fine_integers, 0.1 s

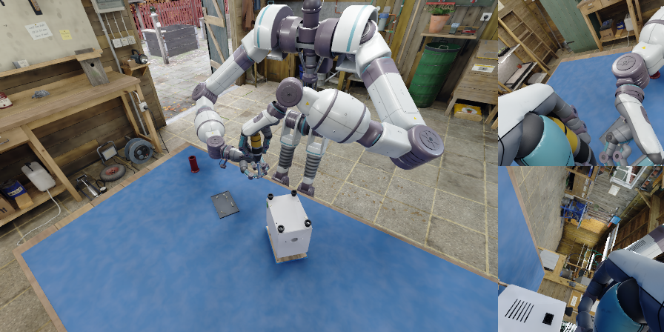R 513 69 200, 49 85 -19, -85 52 12, 0, tips 24 50 133, 28 67 135, 9 56 78. L 517 58 330, -4 2 -100, -70 71 4, 27, tips 22 -32 153, 33 -78 155, 9 -81 154. Base. Camera 1087 481 843, -60 -49 -64, -60 80 -5
51345,6865,19978,-8173,16524,8360,0,2421,4959,13316,2760,6673,13505,903,5587,7849,51739,5776,32972,11849,-28831,-551,2688,2211,-3229,15314,3336,-7794,15455,929,-8121,15430,0,0,0

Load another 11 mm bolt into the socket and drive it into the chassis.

51293,6898,20004,-8178,16523,8357,55,2416,5261,13213,2878,6146,13165,905,5569,7827,51637,5957,33071,11855,-28842,-514,1143,2445,-6326,14317,3125,-6310,14966,858,-6418,14730,2,-6,-1
